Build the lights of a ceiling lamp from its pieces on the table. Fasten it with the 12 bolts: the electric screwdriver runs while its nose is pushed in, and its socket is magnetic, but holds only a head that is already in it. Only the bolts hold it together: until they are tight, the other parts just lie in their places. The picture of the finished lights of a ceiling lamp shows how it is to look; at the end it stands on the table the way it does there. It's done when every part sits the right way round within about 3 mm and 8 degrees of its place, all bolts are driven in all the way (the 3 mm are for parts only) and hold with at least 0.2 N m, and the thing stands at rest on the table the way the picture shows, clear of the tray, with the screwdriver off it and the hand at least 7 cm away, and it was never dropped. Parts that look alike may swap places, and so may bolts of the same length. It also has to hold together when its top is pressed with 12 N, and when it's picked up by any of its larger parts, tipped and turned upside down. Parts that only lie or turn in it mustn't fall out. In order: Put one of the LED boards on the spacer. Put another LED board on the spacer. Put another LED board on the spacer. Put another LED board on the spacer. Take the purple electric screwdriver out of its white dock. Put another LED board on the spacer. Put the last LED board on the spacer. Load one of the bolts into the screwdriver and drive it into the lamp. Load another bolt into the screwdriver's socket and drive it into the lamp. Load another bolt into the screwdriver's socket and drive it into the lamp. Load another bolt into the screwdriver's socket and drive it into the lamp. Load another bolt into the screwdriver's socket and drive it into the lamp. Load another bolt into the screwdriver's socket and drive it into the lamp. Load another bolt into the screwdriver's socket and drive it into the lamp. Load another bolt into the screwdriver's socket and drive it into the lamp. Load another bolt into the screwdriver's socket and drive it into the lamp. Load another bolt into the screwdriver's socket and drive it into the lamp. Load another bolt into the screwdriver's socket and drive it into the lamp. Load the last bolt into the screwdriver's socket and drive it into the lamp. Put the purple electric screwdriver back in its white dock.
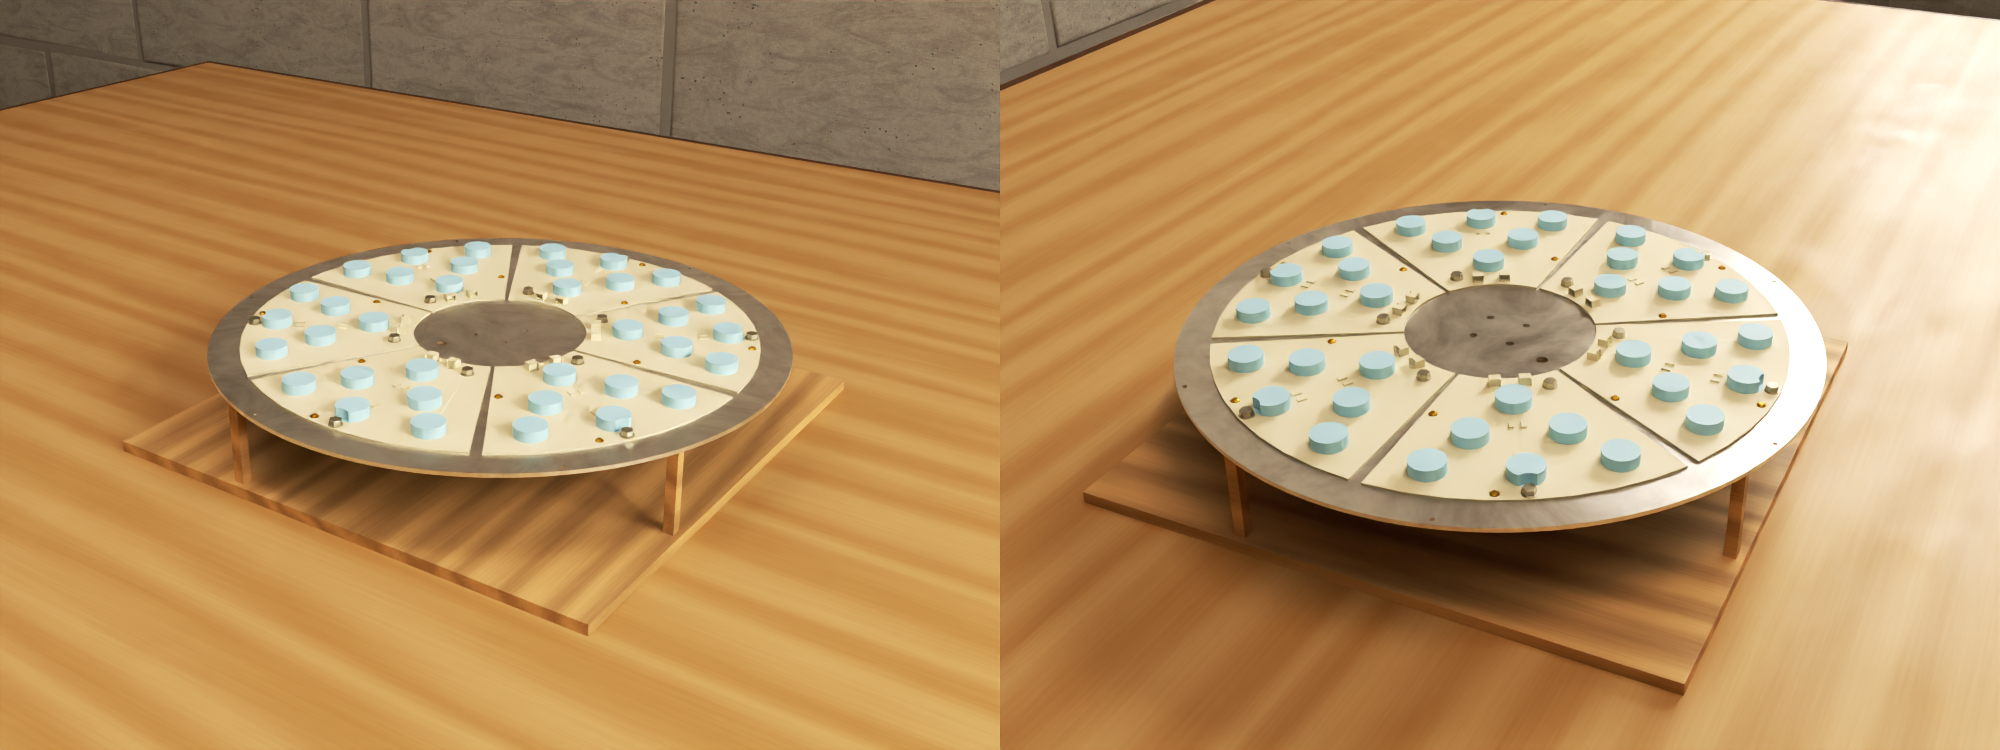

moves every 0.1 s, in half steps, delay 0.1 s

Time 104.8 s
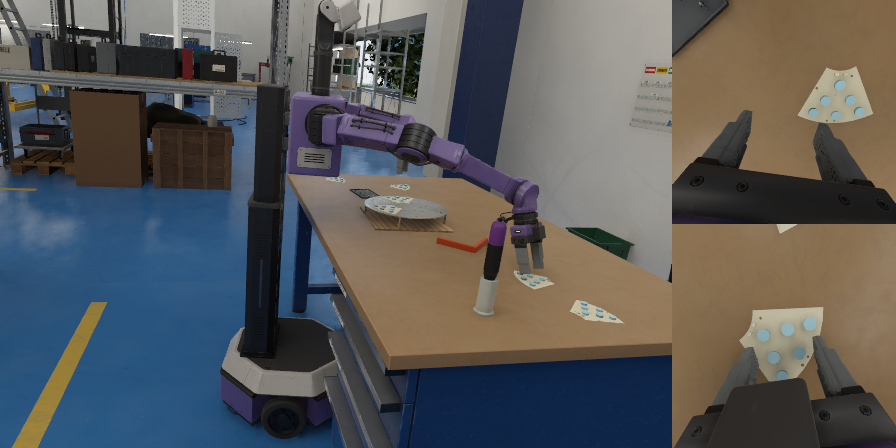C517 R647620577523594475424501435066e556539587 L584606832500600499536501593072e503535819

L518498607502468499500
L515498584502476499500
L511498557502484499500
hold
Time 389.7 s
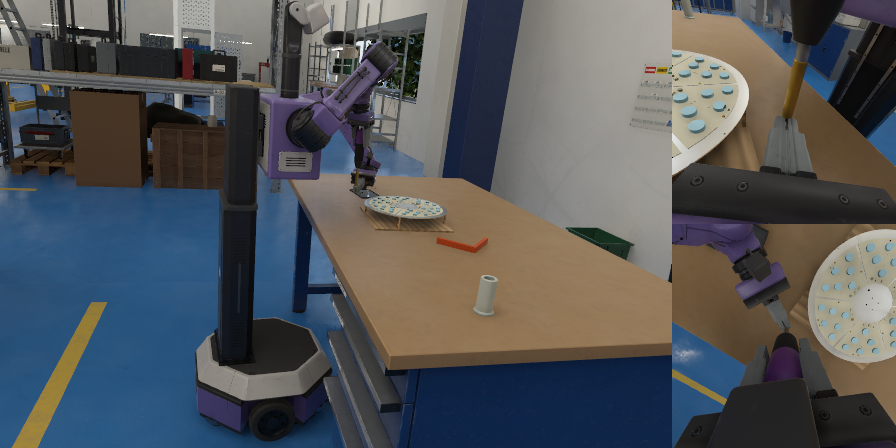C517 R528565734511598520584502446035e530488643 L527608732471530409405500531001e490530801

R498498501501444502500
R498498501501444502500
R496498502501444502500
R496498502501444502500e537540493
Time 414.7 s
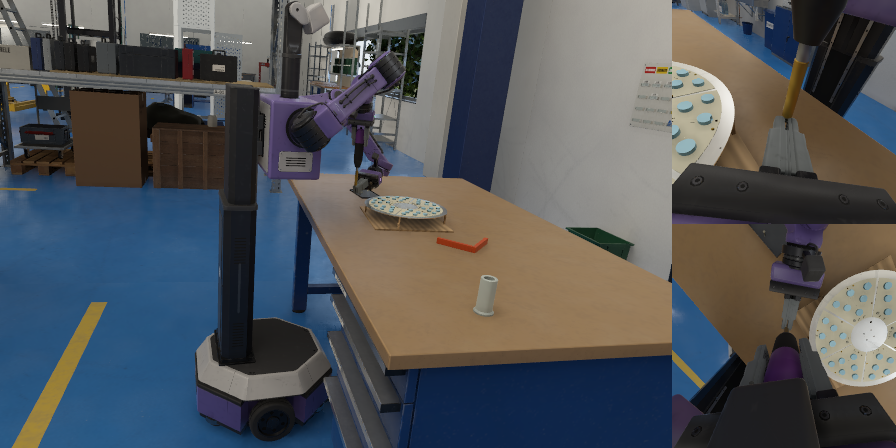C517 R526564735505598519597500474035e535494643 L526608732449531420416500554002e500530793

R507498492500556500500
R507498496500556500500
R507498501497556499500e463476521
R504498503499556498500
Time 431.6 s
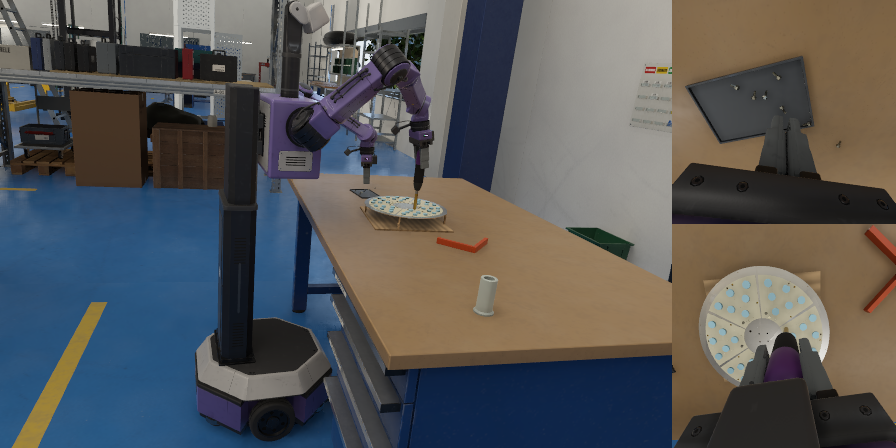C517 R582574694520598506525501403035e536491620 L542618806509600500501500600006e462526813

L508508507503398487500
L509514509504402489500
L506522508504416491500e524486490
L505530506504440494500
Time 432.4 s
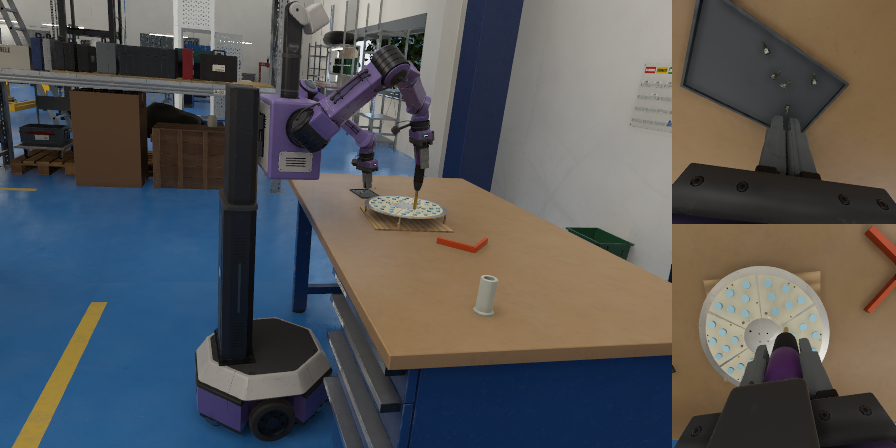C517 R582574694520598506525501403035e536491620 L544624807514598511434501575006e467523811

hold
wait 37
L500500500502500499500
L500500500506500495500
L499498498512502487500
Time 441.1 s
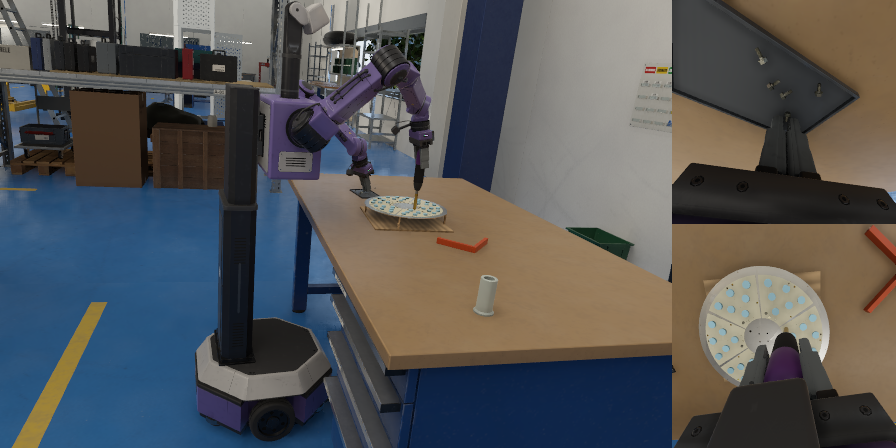C517 R582574694520598506525501403035e536491620 L544626808532590528433500574006e463524812

hold
hold
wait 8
R499500498 L500502500498500501494
R499504498
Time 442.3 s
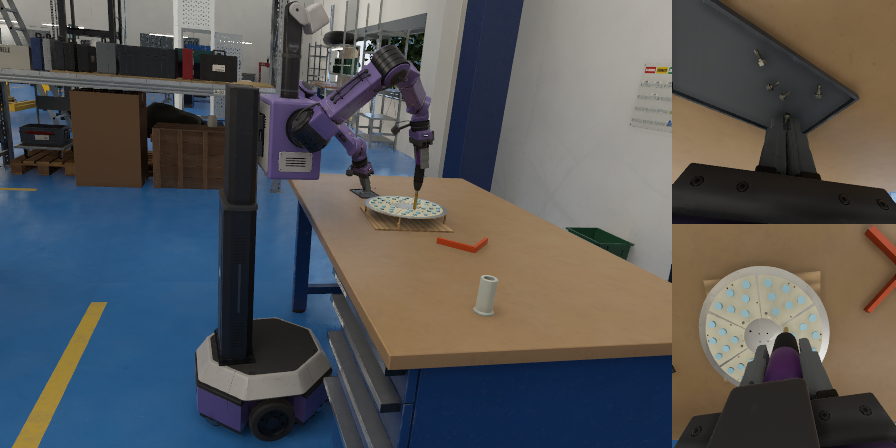C517 R582574694520598506525501403035e536491619 L544626808532590529433500574004e463524812

R500508500
R500514500
R500516500
hold
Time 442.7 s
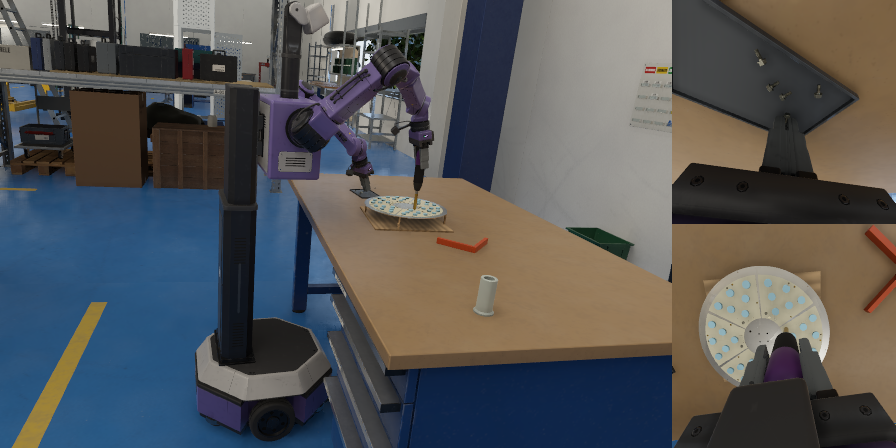C517 R582574694520598506525501403035e536491620 L544626808532591528433501574002e463524812

hold
hold
hold
hold
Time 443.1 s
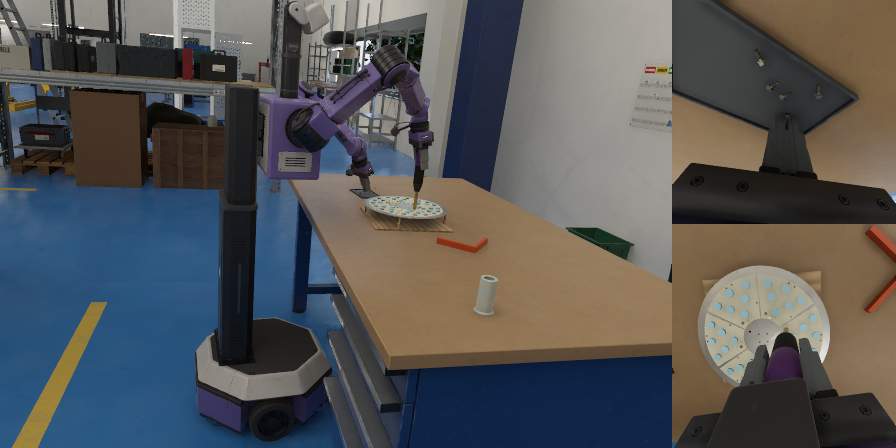C517 R582575694520598506525501403035e536491620 L544626808532591528433501574002e463524812

R499510498
hold
R499510498
hold
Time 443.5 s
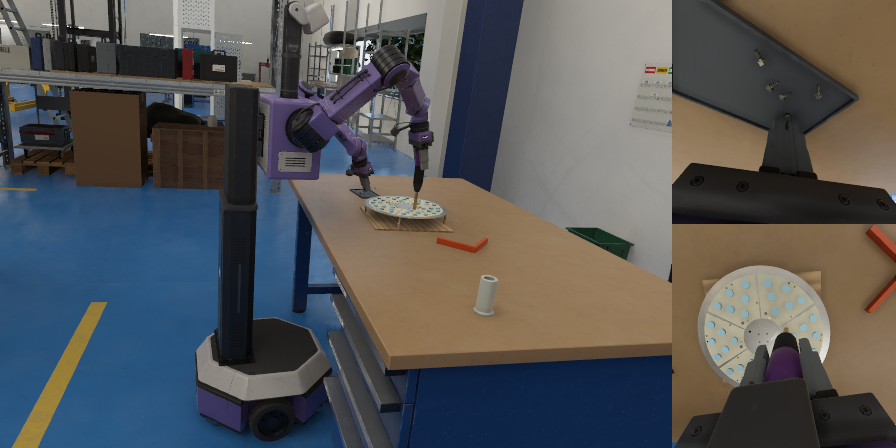C517 R582575694520598506525501403035e536491620 L544626808532591528433501574002e463524812

hold
hold
hold
hold
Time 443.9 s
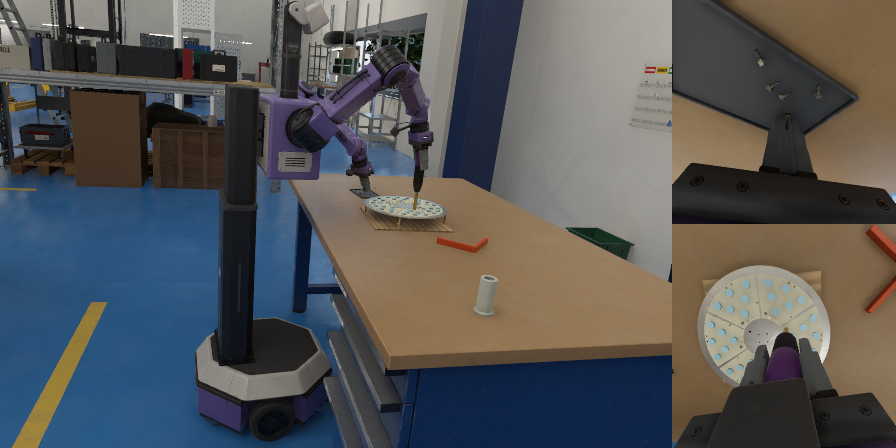C517 R582575694520598506525501403035e536491620 L544626808532591528433501574002e463524812

R502508499
hold
hold
R500508500
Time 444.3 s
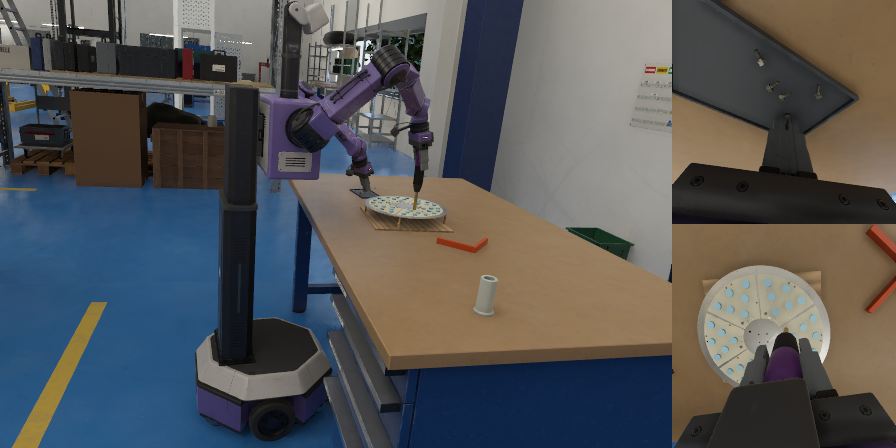C517 R582575694520598506525501403035e536492620 L544626808532591528433501574002e463524812

hold
hold
hold
hold
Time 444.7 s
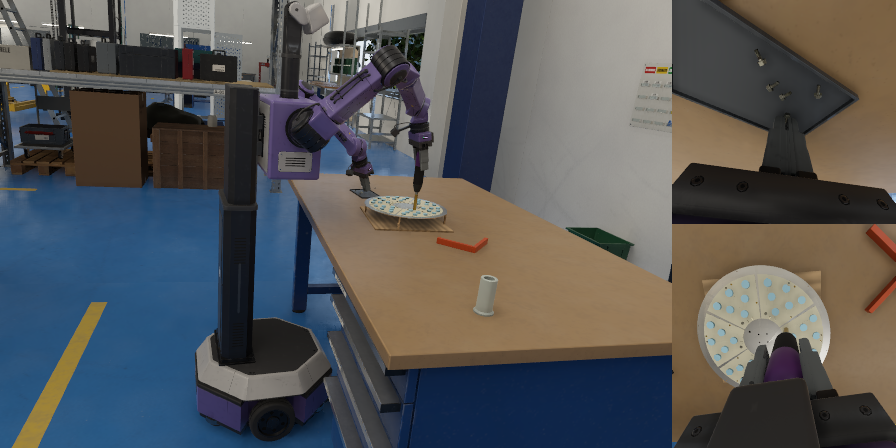C517 R582575694520598506525501403035e536492620 L544626808532591528433501574002e463524812

hold
R501508497
hold
R501510497
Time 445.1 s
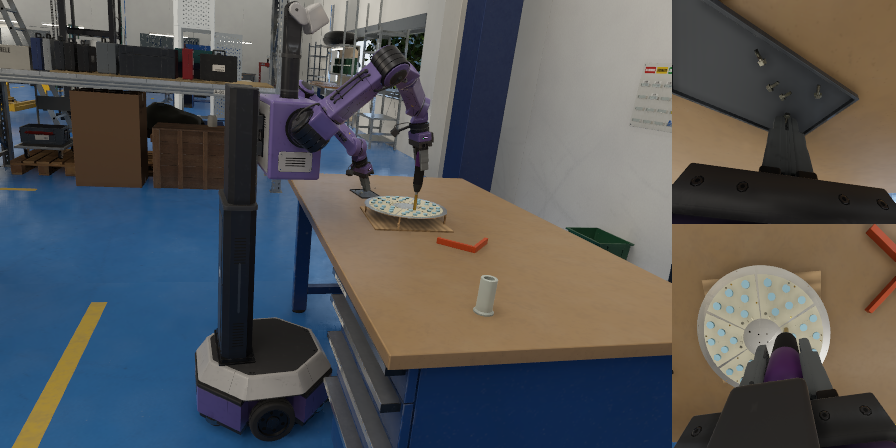C517 R582575694520598506526501403035e536492620 L544626808532591528433501574002e463524812

R502508499
hold
hold
hold
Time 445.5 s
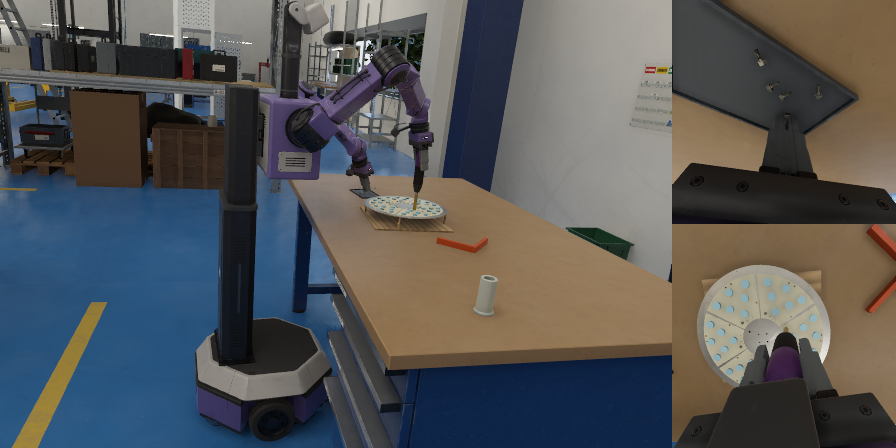C517 R582575694520598506525501403035e536492620 L544626808532591528433501574002e463524812

hold
hold
hold
hold
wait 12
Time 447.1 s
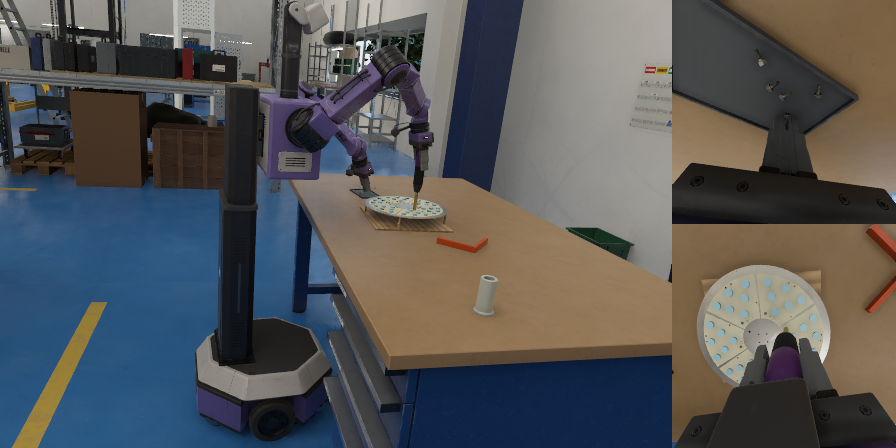C517 R582575694520598506525501403035e536492620 L544626808532591528433501574002e463524812

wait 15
R499500498 L500500500
R500464500e492492493 L500490500
R498426501500498500500 L499476498
R489408510500488500500 L496446493497498504500
R477406521500472500500 L491424482491496509500
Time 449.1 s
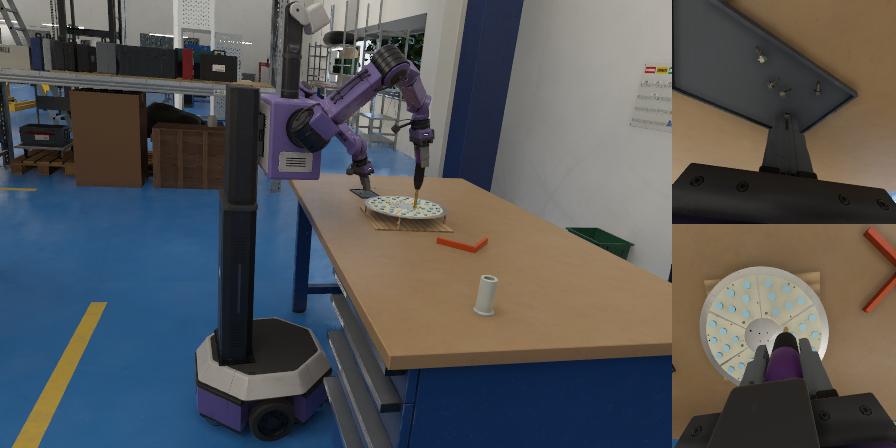C517 R582570694519598505525500403035e535491620 L544624808532591528433501574002e462524812

R458434537500452500500e497496490 L481430449475490526500e499462489
R445462550500434500500 L472452413456482547500
R434482560500422500500 L467478380439478562500e566470476
R429492565500416500500 L463494360429476567500
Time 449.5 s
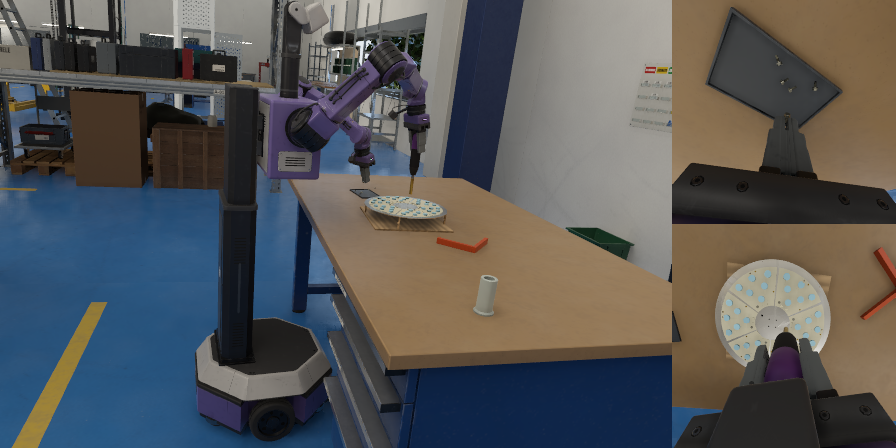C517 R575560701517598511552500415035e534490618 L540615798514598514428500569002e463518810

R425494565500414500500 L461498347421474566500
R423494565502414499500e525526514 L460496344418474564500e571526485
R420494567500414500500 L461494347414472561500
R420496567500416500500 L463490351413474559500
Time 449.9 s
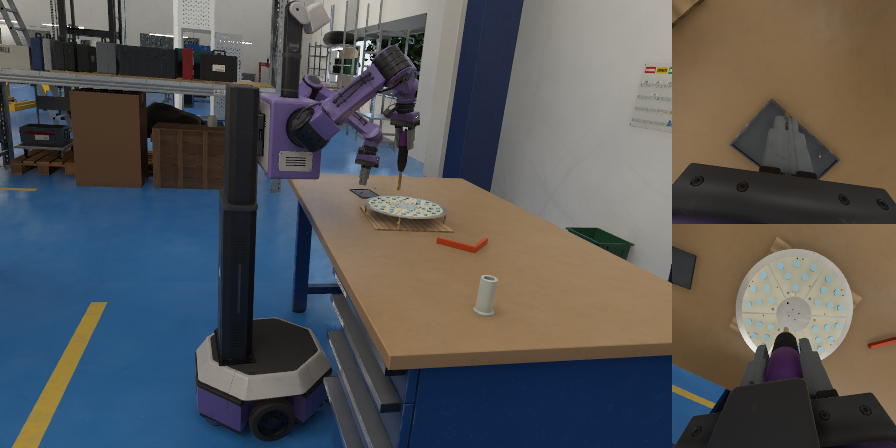C517 R565560709512598516581500441035e537492619 L535614778485597480420500560002e472518808

R425496565500420500500 L467488353412472556500
R432496556501428502500e523526533 L469486354410472552500e540578500
R446496543501442502500 L473484357408472548500
R460496531503458501500 L477482360406472545500
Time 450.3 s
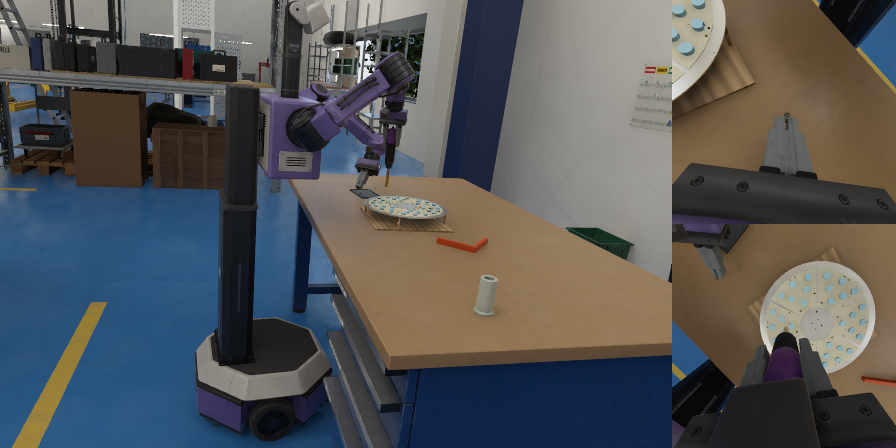C517 R553560719504598520598500478035e540495624 L530612756466571438412500548002e480526807

L479480369409472541500
R488496508502488499500 L480480380415474536500
L485482407431478528500
L488488432449484519500
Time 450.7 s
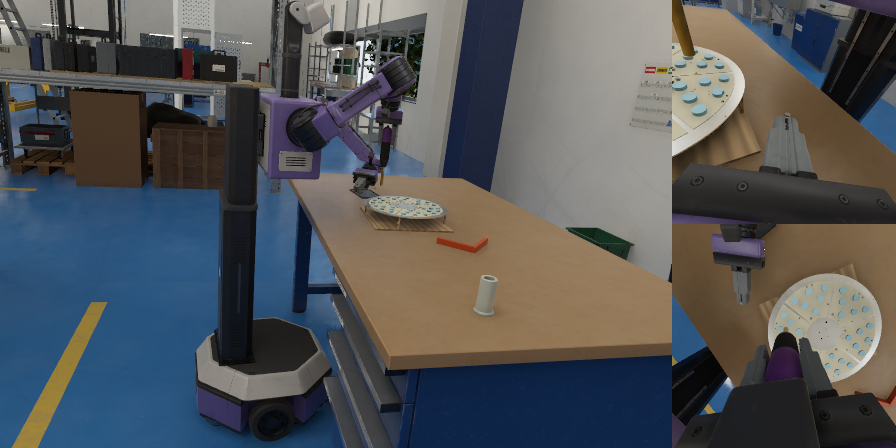C517 R550559721501598521600500492035e542498626 L527609737466528410407501536002e484539806

L494492461470490511500
hold
hold
L498500496
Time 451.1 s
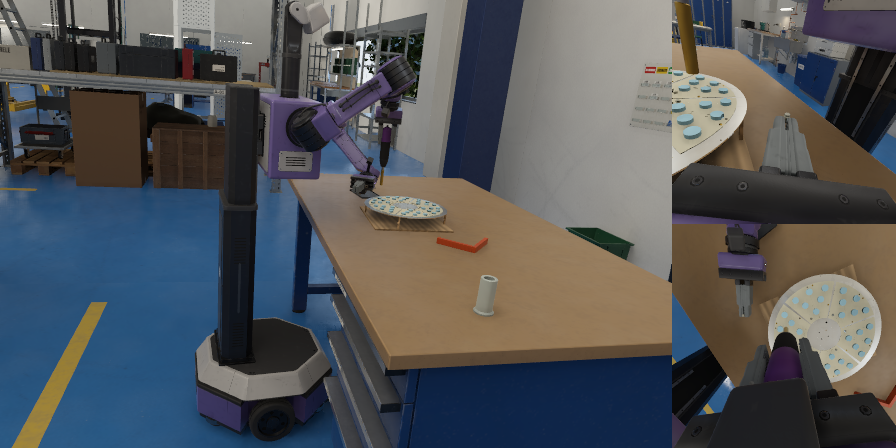C517 R549559721501598521600500493035e542497626 L526608730470510405405501531002e485546806

L497500499498500501500
hold
hold
L500500500
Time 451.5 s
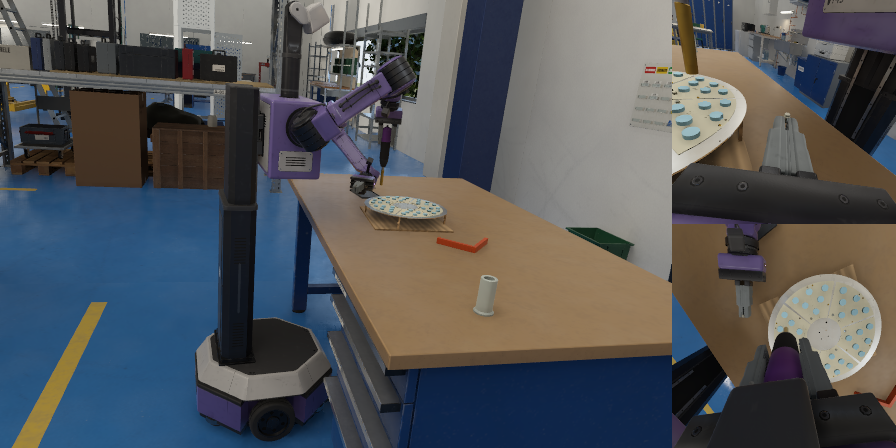C517 R549559721501598521600500493035e542497626 L526608730470509405405500531002e485547806

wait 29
L500500500506500499500
L500500500512500496500
L499500503517500494500
L499500503521500494500
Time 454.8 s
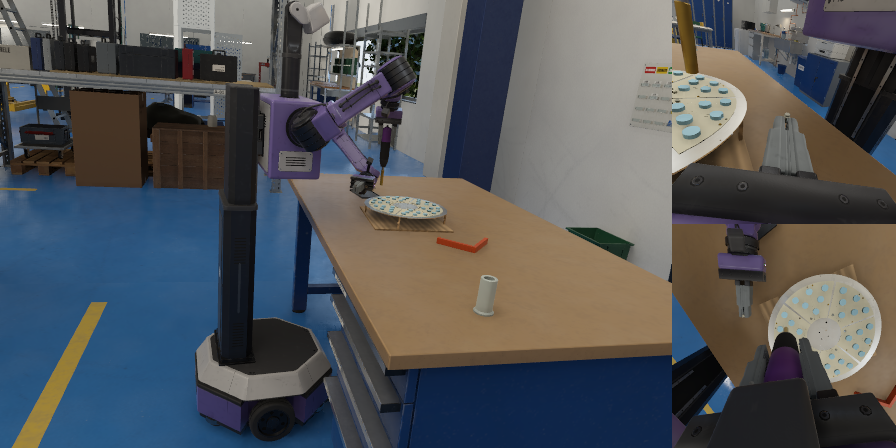C517 R549559722501598521600500493035e542497626 L526608730470511405405500531002e485546806

L499500503517500494500
L499502503512500496500
hold
L500500500
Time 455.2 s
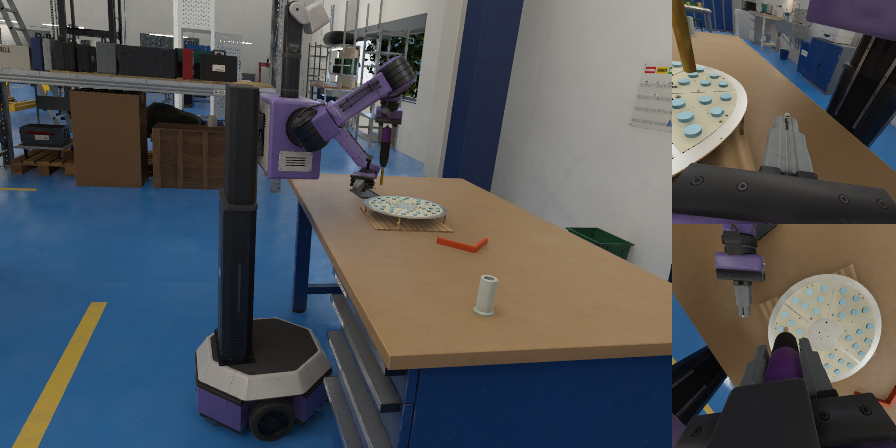C517 R549559721501598521600500493035e542497626 L526608731470521407405500531002e484542807

hold
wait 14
R496498500
R487498504
R471498514
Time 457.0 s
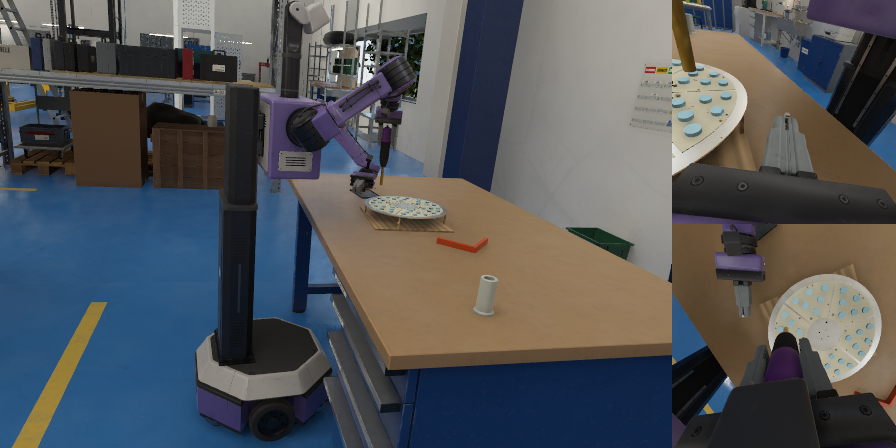C517 R549559722501598521600500493035e542497626 L526608731470521407405500531002e484542807

R445498530
R420498545
R399500557e473480563
R391504559498498501500
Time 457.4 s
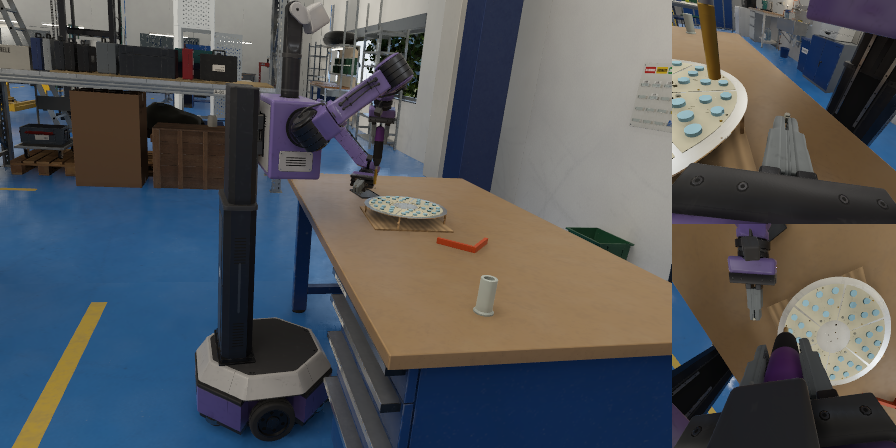C517 R542559726501598521600500493035e540496630 L526608731470521407405500531002e484542807

R404512550
R429518538
R459520521500500500500
R480516510
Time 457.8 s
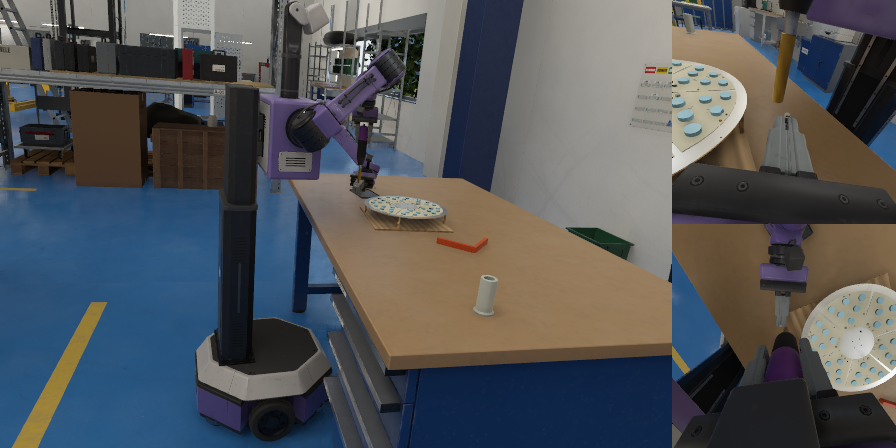C517 R527562734501598520600500493035e536493640 L526608731470521407405500531002e483542807

R493510504
R498506501 L500498500
hold
hold
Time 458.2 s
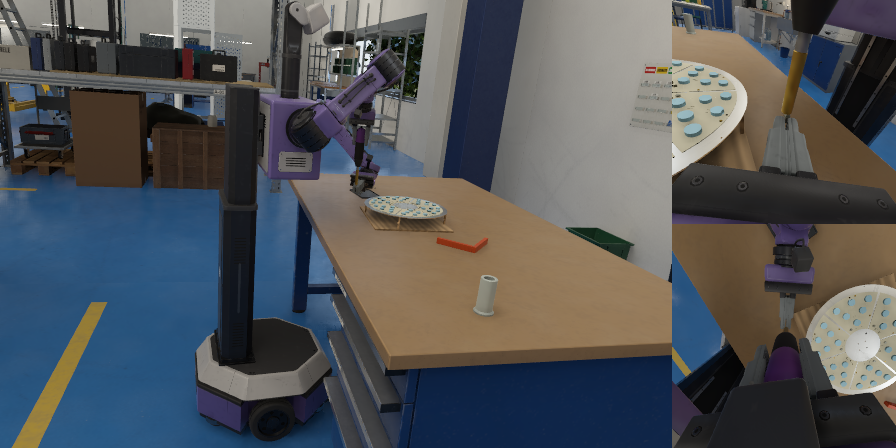C517 R526564734501598520600500493035e535493641 L526608731470521407405500531002e483542807

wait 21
R498496501
hold
R497498504
hold
R498500501
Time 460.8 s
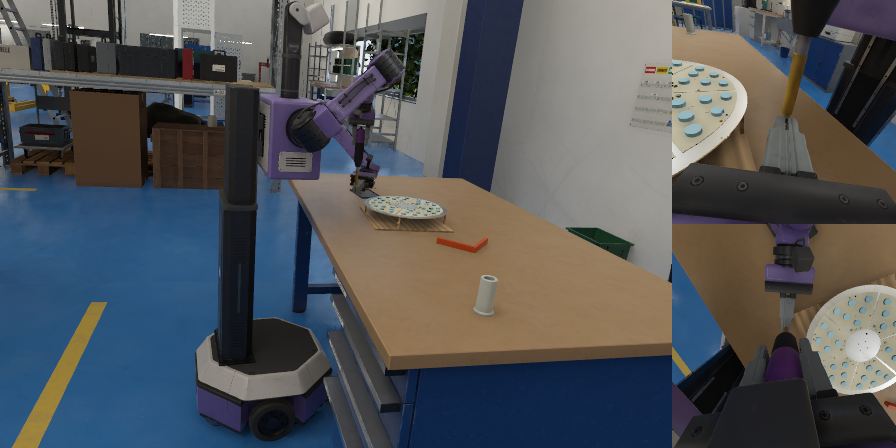C517 R526564735501598520600500493035e535493641 L526608731470521407405500531002e483542807

R500500500500502500500
R500500500500516500500
R501500502500532500500
R500500500500546500500e473476509
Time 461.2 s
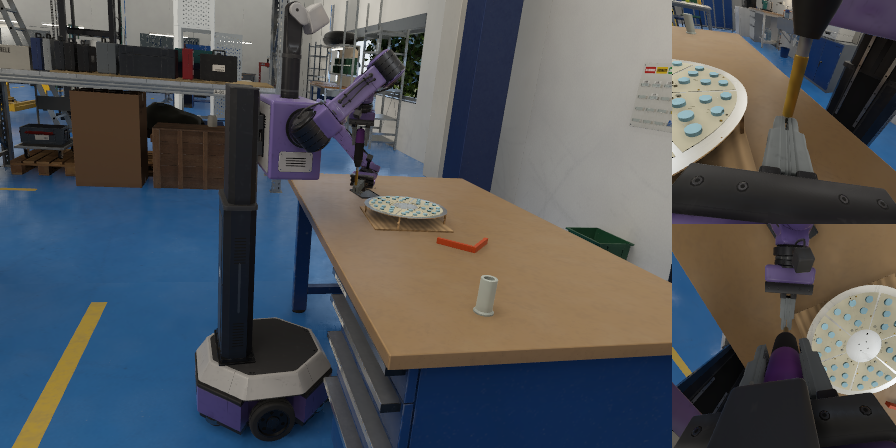C517 R526564735502598520600500492035e535493642 L526608731470521407405500531002e483542807

R499498498500554500500
R500498496502556499500
R503498492502556499500
R505498493500556500500
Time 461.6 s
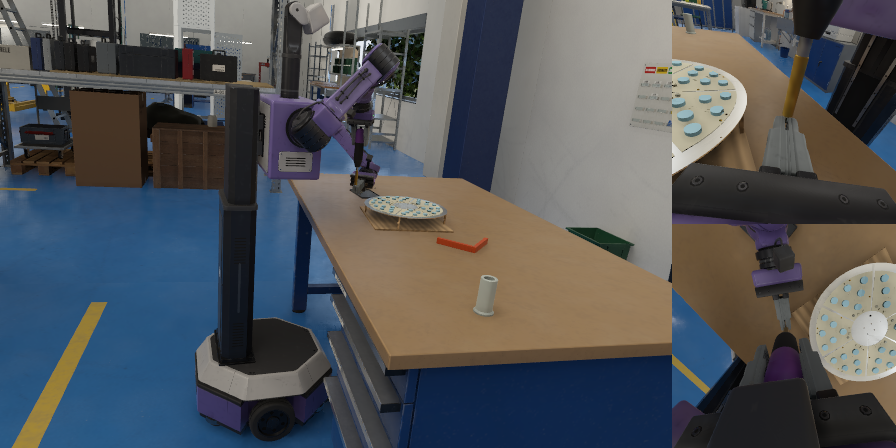C517 R527564735507598519595500467035e530489643 L526608731470521407405500531002e483542807

R506498495500556500500e464476513
R506498499500556500500
R504500500500556500500
R503500501500556500500
